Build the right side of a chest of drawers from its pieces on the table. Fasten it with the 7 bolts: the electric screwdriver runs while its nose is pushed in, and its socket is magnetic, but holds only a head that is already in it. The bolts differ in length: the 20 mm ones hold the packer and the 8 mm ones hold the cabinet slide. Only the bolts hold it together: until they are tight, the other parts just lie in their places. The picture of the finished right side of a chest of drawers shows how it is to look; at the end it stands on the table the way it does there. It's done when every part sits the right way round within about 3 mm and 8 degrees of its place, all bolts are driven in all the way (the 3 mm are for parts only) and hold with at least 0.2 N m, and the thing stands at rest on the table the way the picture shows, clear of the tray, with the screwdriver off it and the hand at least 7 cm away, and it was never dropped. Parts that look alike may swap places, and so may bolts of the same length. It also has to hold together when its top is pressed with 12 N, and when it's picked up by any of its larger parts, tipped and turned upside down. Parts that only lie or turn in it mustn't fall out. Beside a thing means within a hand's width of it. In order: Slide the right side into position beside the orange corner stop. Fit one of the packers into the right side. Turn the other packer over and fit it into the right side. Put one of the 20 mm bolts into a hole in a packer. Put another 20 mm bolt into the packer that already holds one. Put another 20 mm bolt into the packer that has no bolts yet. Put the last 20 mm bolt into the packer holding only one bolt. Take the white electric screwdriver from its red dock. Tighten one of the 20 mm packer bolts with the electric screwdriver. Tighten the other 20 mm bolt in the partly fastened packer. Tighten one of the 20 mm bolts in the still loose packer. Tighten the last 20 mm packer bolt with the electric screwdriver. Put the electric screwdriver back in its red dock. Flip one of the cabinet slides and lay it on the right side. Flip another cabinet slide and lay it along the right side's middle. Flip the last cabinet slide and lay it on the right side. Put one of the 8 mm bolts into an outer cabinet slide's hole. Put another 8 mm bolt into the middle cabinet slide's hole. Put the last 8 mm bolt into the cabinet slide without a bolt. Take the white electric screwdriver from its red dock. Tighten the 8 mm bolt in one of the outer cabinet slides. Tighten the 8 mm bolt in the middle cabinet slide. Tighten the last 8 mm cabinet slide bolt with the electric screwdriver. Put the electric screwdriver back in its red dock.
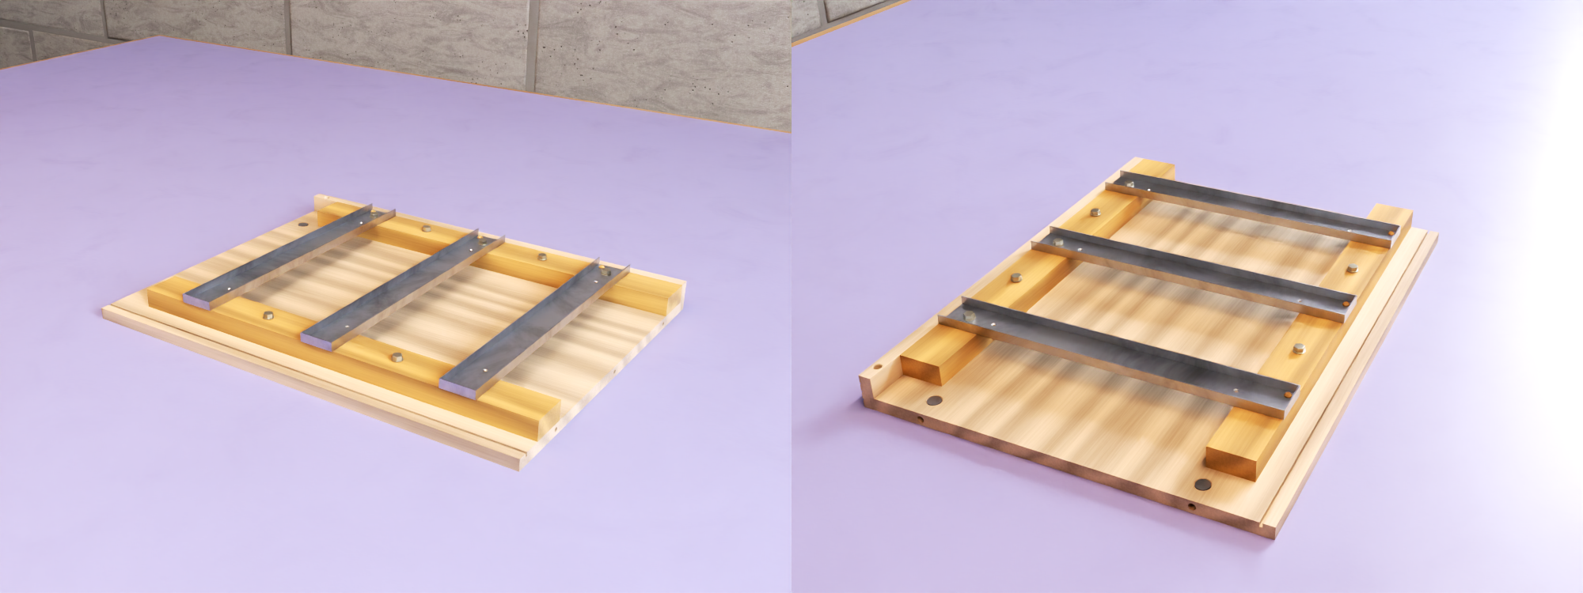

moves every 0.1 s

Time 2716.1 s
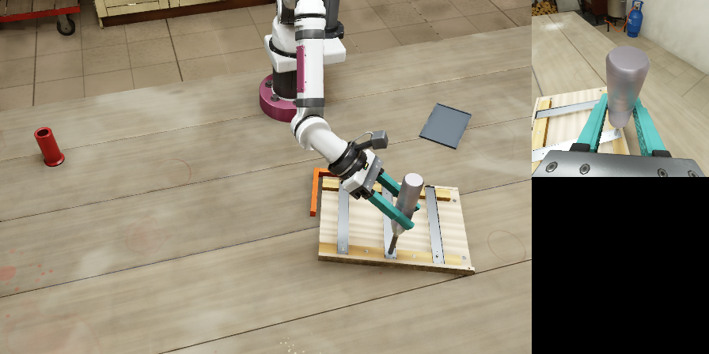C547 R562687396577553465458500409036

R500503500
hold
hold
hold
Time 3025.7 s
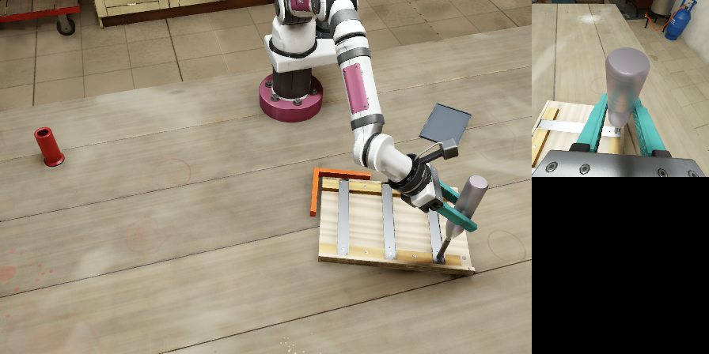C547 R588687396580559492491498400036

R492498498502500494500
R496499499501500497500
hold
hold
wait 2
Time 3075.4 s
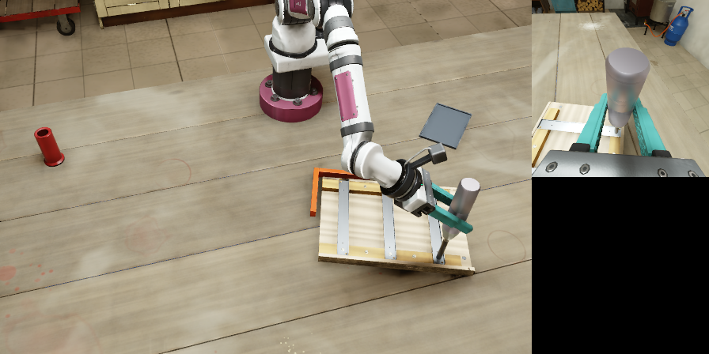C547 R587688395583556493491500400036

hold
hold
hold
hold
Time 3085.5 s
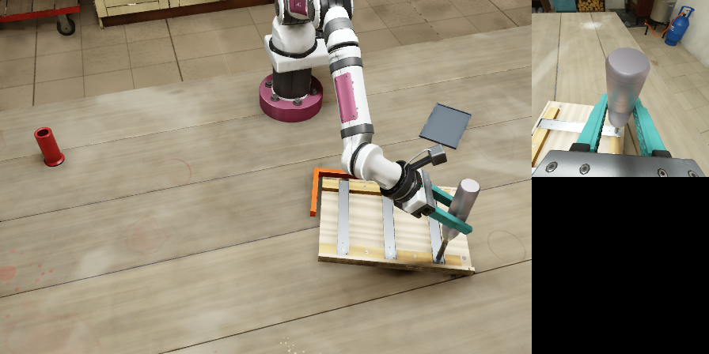C547 R587688395583556493492500400036

hold
hold
hold
hold
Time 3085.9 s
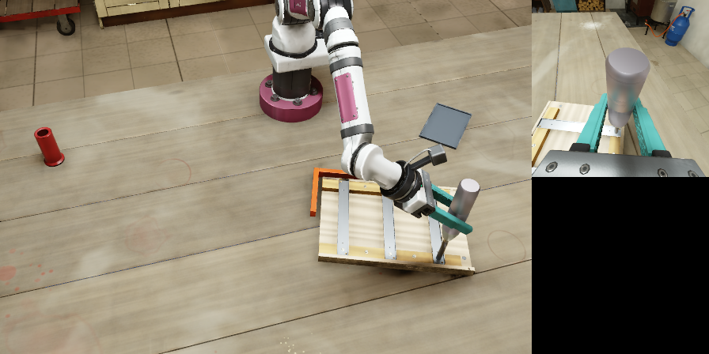C547 R587688395583556493492500400036

hold
hold
hold
hold
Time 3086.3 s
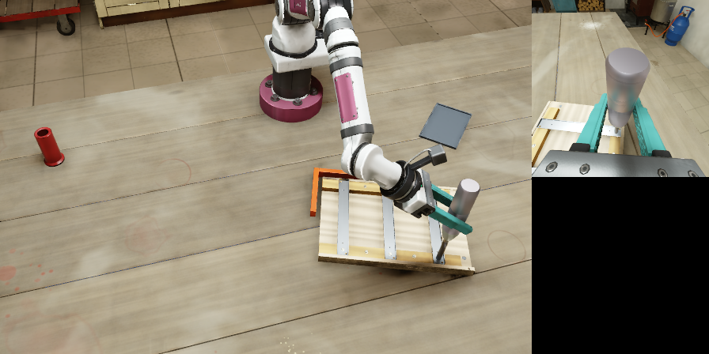C547 R587688395583556493492500400036

hold
hold
hold
hold
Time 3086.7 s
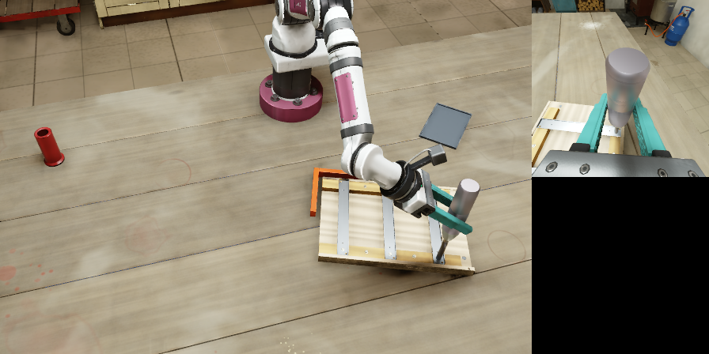C547 R587688395583556493492500400036

hold
hold
hold
hold
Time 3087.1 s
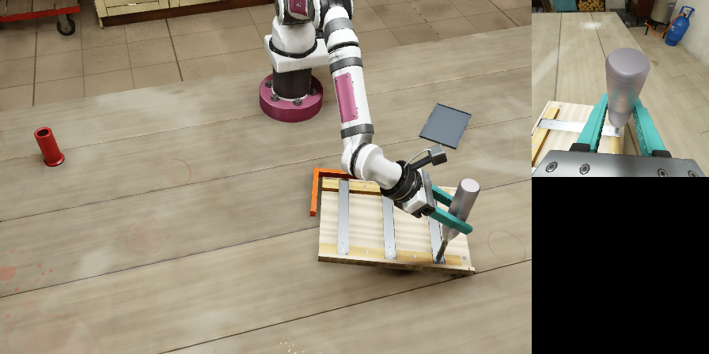C547 R587688395583556493492500400036

hold
hold
hold
hold
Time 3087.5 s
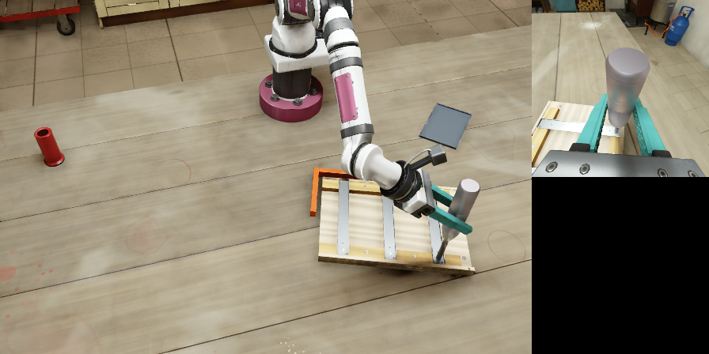C547 R587688395583556493492500400036

hold
hold
hold
hold
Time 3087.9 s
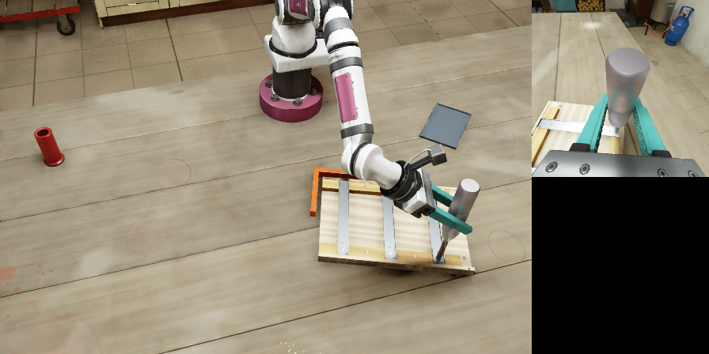C547 R587688395583556493492500400036

hold
hold
hold
hold
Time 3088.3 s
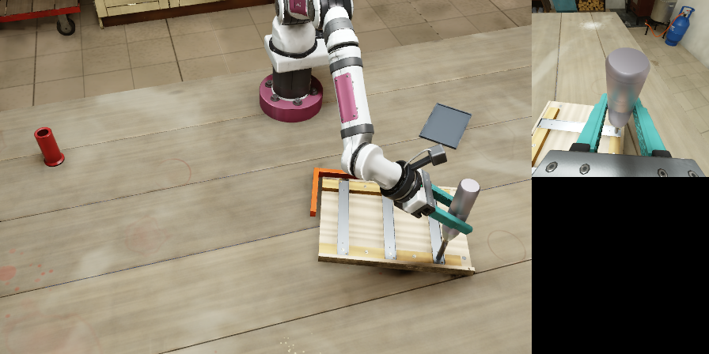C547 R587688395583556493492500400036

hold
hold
hold
hold
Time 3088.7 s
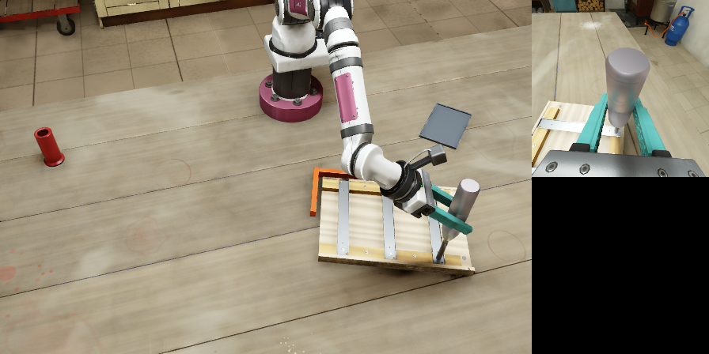C547 R587688395583556493492500400036

hold
hold
hold
hold
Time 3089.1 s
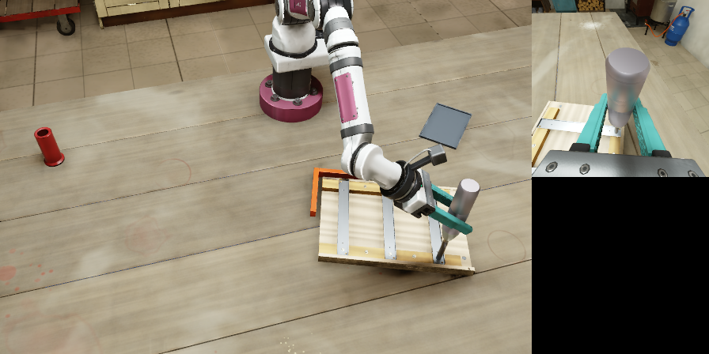C547 R587688395583556493492500400036

hold
hold
R500500500
R500496500500500500500
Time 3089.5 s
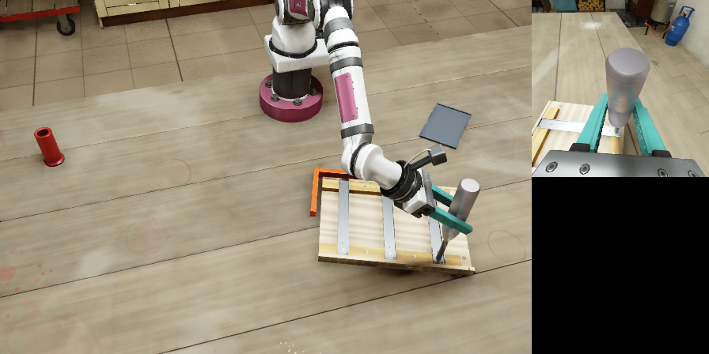C547 R587688395583556493492500400036

R500495500
R500495500
hold
hold
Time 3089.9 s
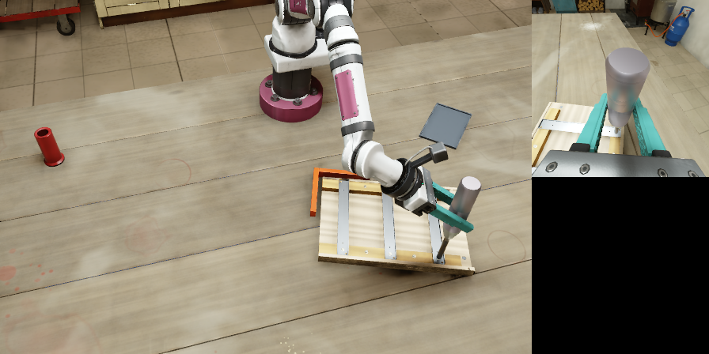C547 R587687395583556493492500400036

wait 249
R500501500
R500504500
hold
hold
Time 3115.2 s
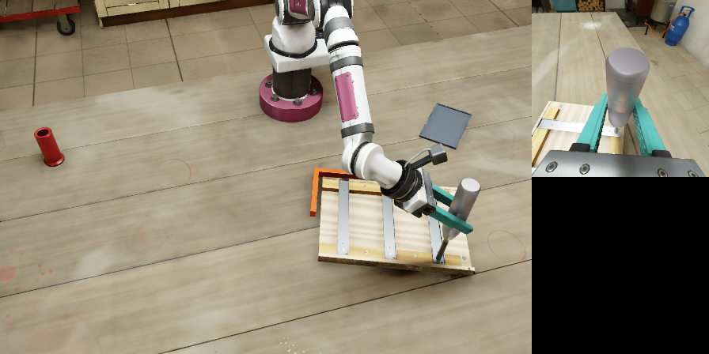C547 R587688395583556493492500400036

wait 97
R500501500
R500503500
hold
hold
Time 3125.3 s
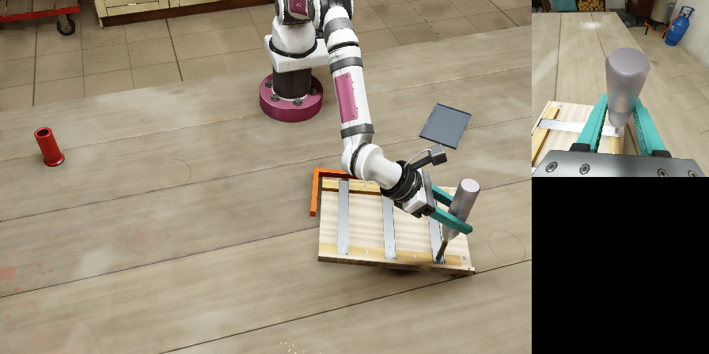C547 R587688395583556493492500400036

hold
hold
hold
hold
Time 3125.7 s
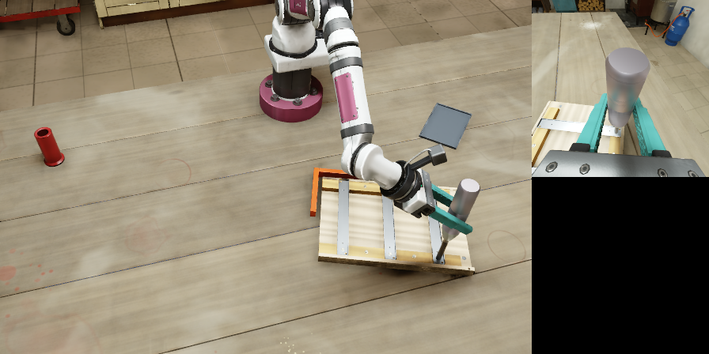C547 R587688395583556493492500400036

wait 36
R500502500
hold
R500503500
hold
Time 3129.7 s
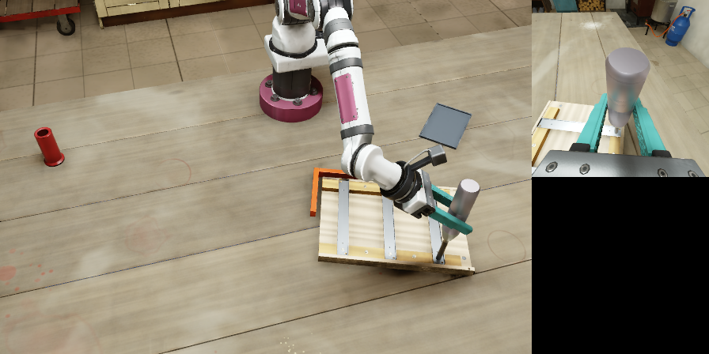C547 R587688395583556494492500400036

hold
hold
hold
hold
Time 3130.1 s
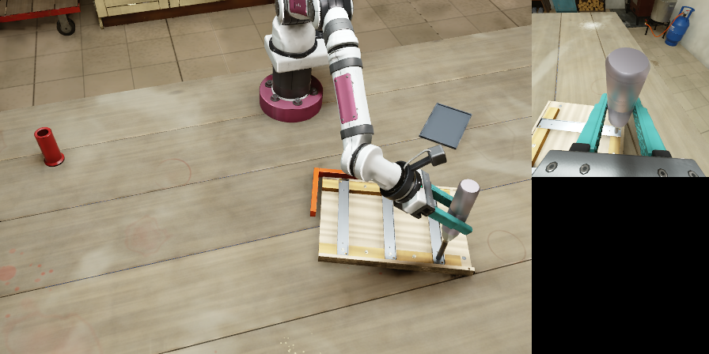C547 R587688395583555493492500400036

hold
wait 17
R500500500
R500498500
R500498500
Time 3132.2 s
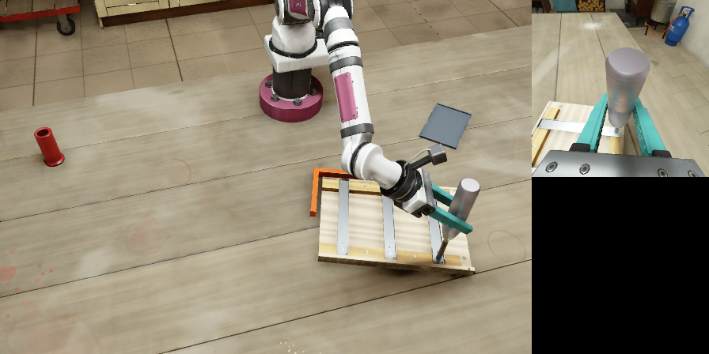C547 R587688395583555493492500400036

hold
hold
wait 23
R498500500500500499500
R497500500500500497500
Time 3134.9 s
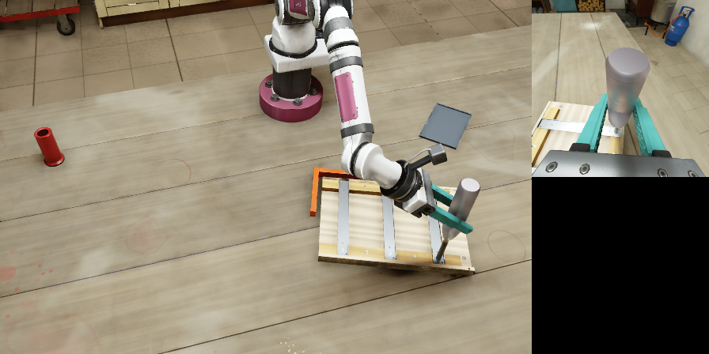C547 R586688395583555493492500400036

R494499500499500495500
R491499501499500492500
R489498501499500490500
R488498501499500490500
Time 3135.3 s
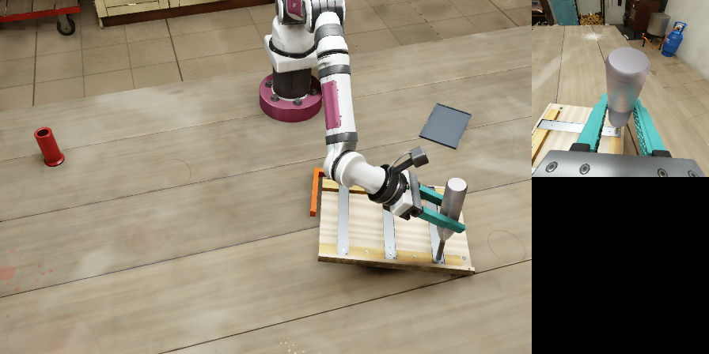C547 R583687396589545492492500400036

R488499501499500491500
R488499501500500490500
R488499501500499491500
R489500501500499491500
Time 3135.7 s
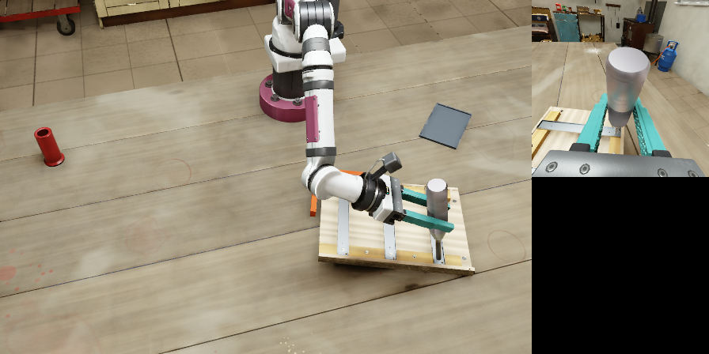C547 R578687396595531492492500400036

R489500501500500491500
R490501501500500492500
R491501501500499494500
R493501501500499494500
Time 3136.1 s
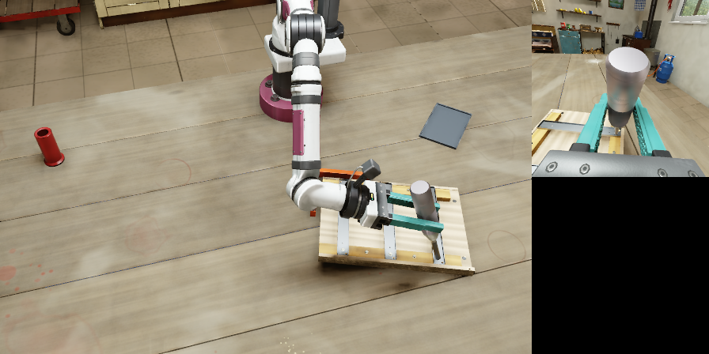C547 R574688396598519492492500400036

R495500500500500496500
R497500500500500497500
R498498500
R499497500500500498500
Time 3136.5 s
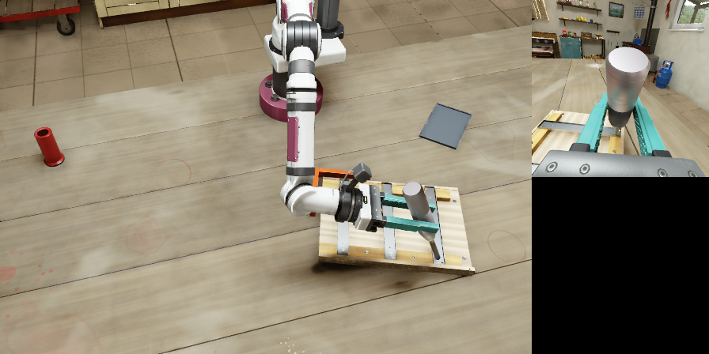C547 R572688396599515492492500400036

R500496500
R500497500
hold
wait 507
R500499500
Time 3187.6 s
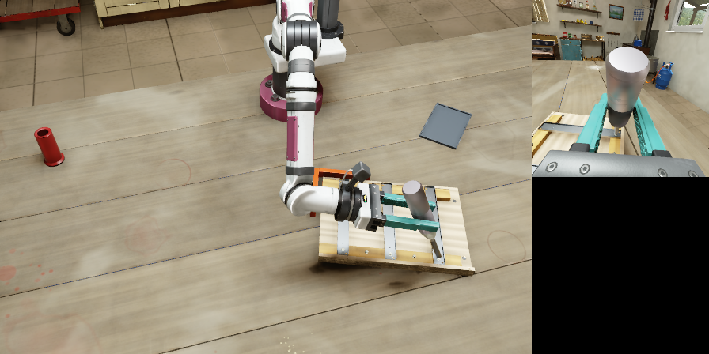C547 R572687396599514492492500400036

R500497500
R500495500
R500492500
R499490500
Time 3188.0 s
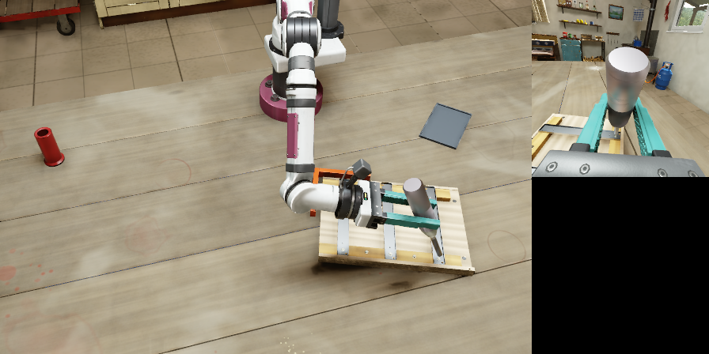C547 R572684396599514492492500400036

R498490500
R495490501500501500500
R489491503500503500500
R483493504500504501500
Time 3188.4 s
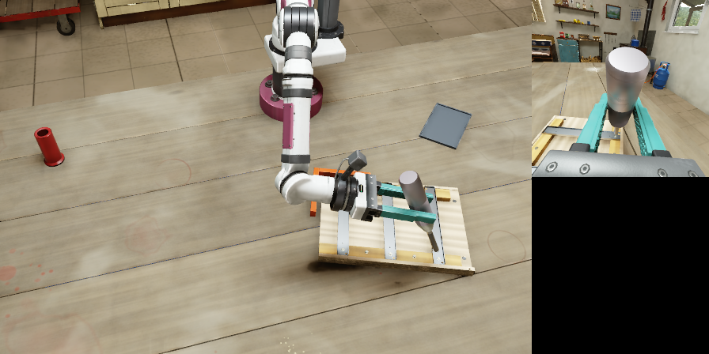C547 R569681397598514489489500401036

R478494505500504501500
R473495506500505501500
R467497509501506501500
R461497512501508502500
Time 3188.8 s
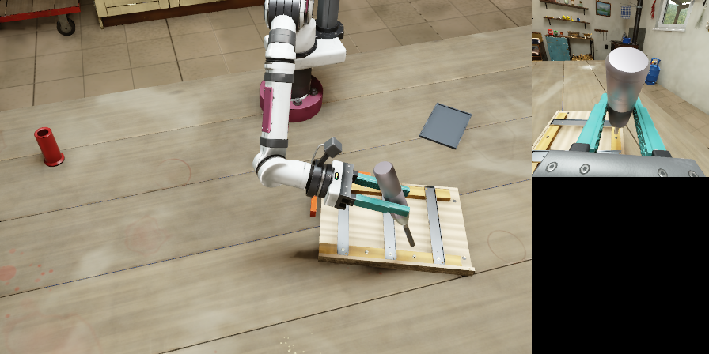C547 R557679400597516480480500402036

R456496514501510503500
R452495516501511503500
R450494517501511503500
R449494518501512503500
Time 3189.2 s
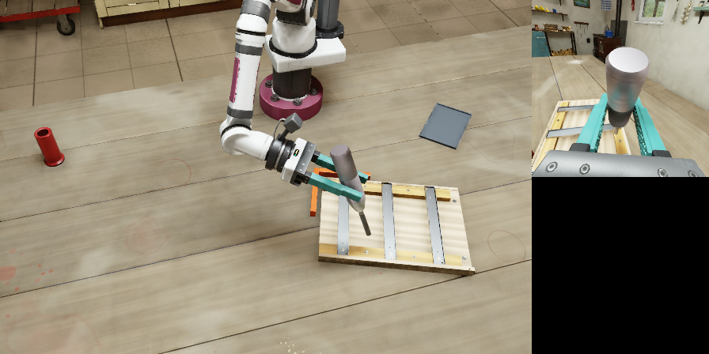C547 R536677407591520464464500407036

R450494520502513503500
R449493521502514503500
R449493521502515503500
R449493520502516503500
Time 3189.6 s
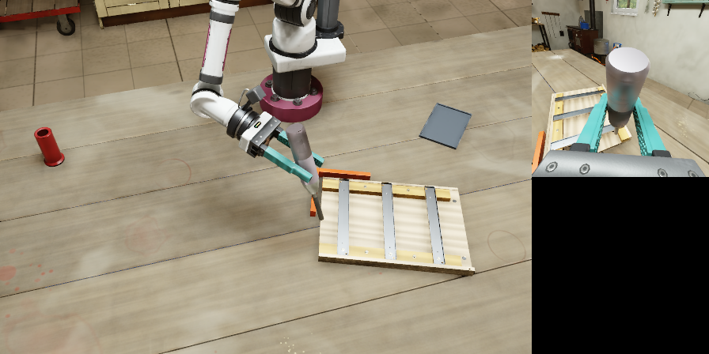C547 R515675415580525446444500417036

R447493520503516503500
R445494519503517503500
R444495518503517503500
R445496517503518503500
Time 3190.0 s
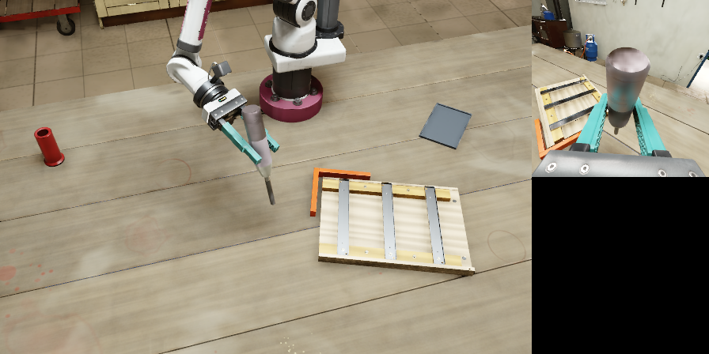C547 R492672423564530429426500433036

R444495517504519503500
R443493517504519502500
R442493515504519502500
R442494514504519502500
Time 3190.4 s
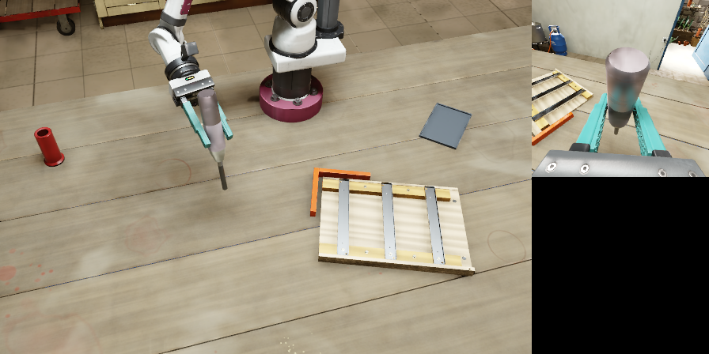C547 R468670430542536417411501455036

R441494514504519502500
R440493515504518502500
R440494514504518502500
R441495512504517501500
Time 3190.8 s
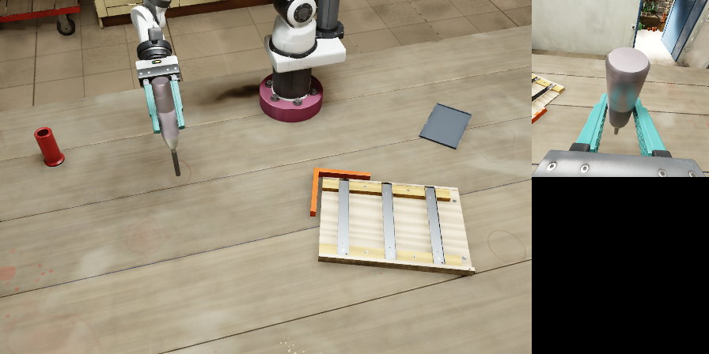C547 R444668436520542411402501478036

R442495512504517501500
R443495514504516501500
R442495516503516501500
R442496517503515501500
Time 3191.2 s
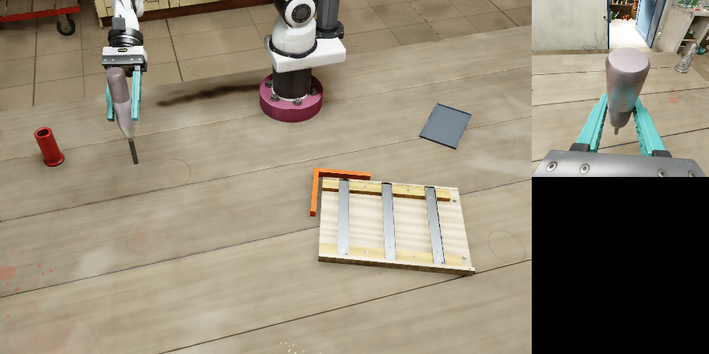C547 R421666442501546411400501499036

R443497518503514501500
R443497518503514500500
R443497519503514500500
R444497521503513500500
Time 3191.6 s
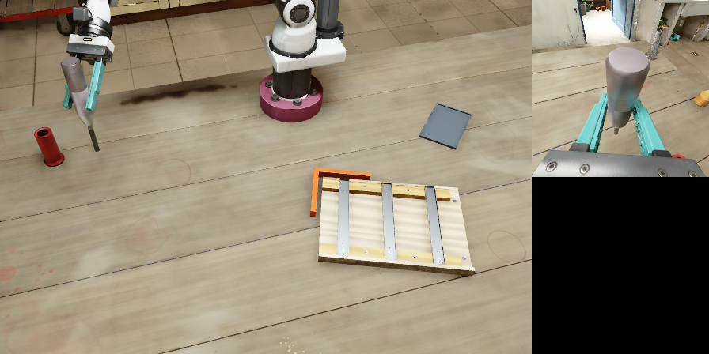C547 R398666449486551415402501517036

R445497523502513500500
R446497525502513500500
R447497526502512501500
R450498526502511501500
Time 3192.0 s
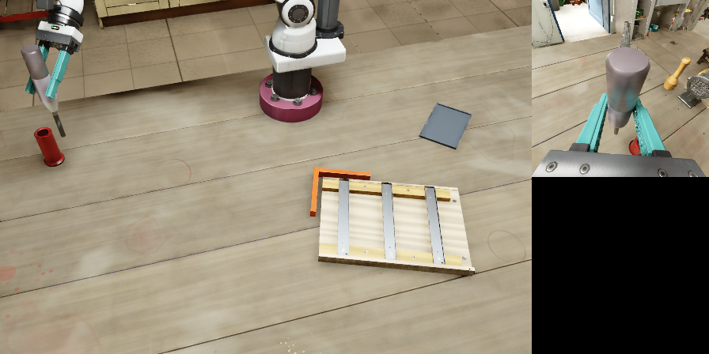C547 R376665459473553420406501533036

R456499523502510500500
R464501518502508500500
R476502513
R487502508500503501500
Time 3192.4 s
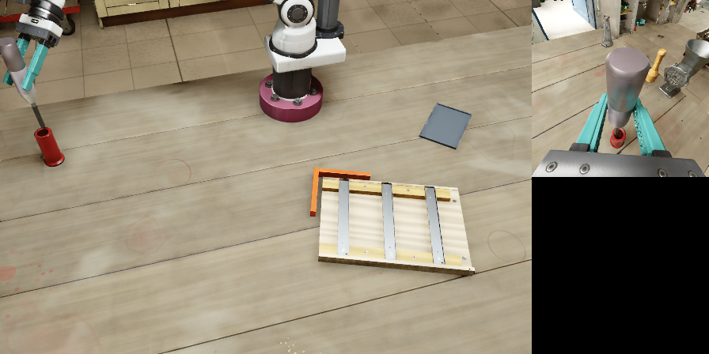C547 R363665466466555424409501541036

R494500504
hold
R499499500
hold
hold
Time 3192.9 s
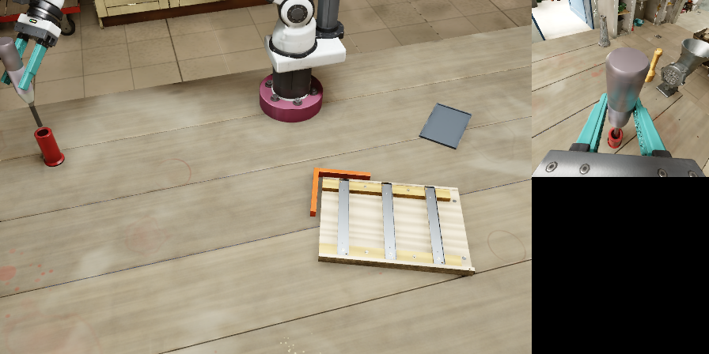C547 R362666466465555424409500542036

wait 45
R501501500
R501503500
R500509500
R500515501
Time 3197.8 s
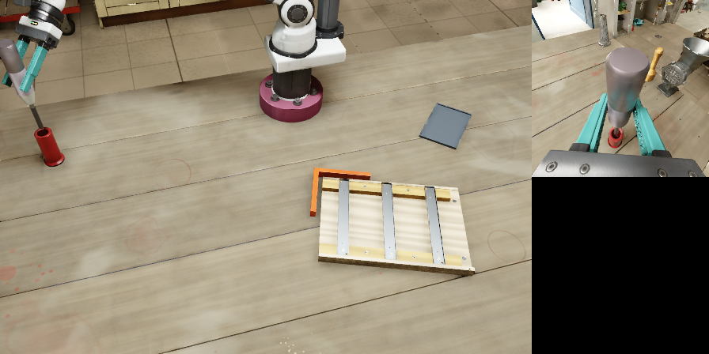C547 R362667466465555424409500542036

R500521502
R501525502
R501528501
R500530501
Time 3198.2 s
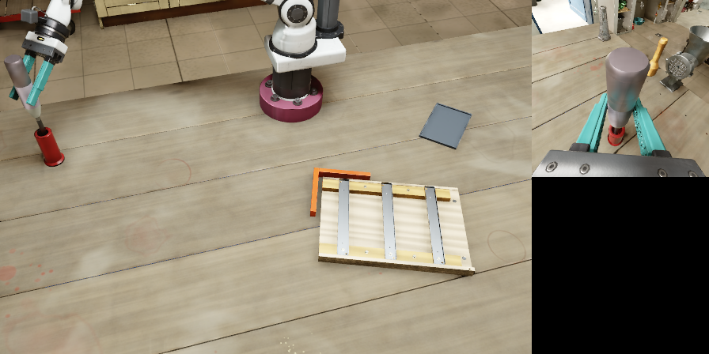C547 R363678466465555424409500542036

R500528500
R500524500
R500519500
R499513500
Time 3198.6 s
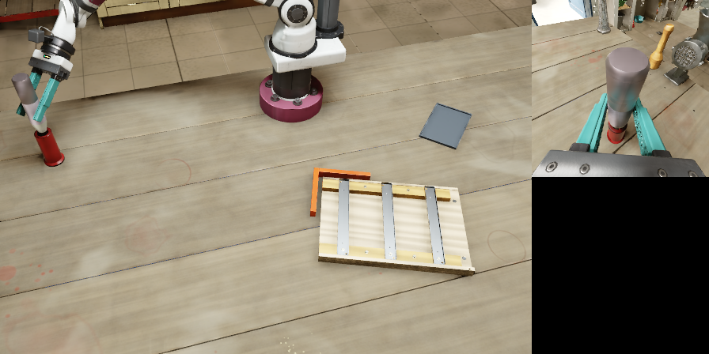C547 R362688466465555424409500542036

R500509500
R500505500
hold
R500501501501500500524
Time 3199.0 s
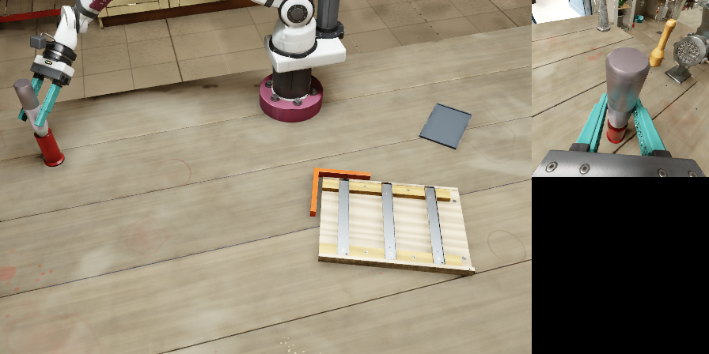C547 R362691466465554424409500542036

R500501501
hold
hold
hold
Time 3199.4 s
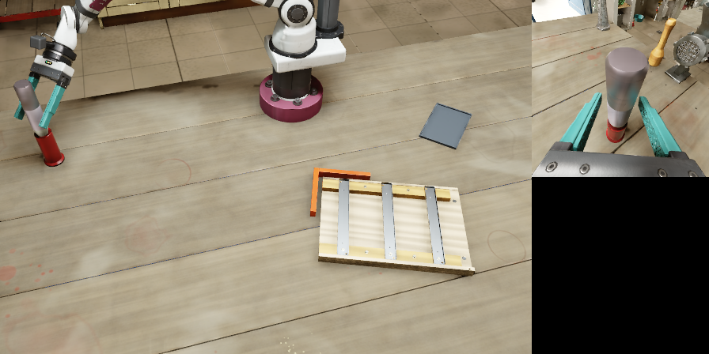C547 R362691466465555424409500542060

hold
hold
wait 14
R501498501
R502496504
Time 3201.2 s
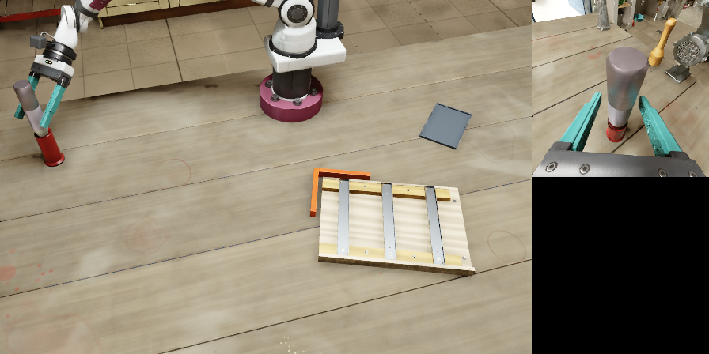C547 R362691467465555424409500542060

R504493509
R506490513
R508487516
R509487518
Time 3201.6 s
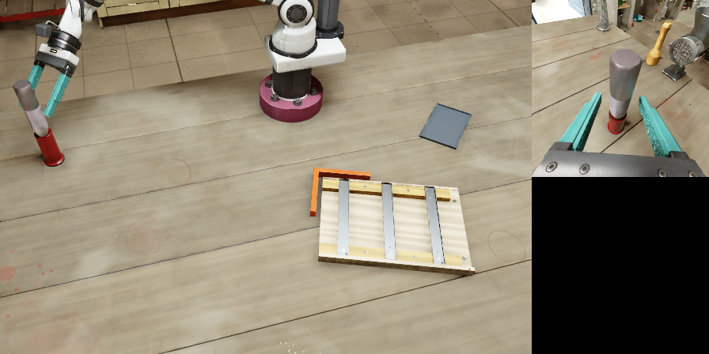C547 R365687472464555424409500542060

R509488518
R508489515
R506491511
R503495507
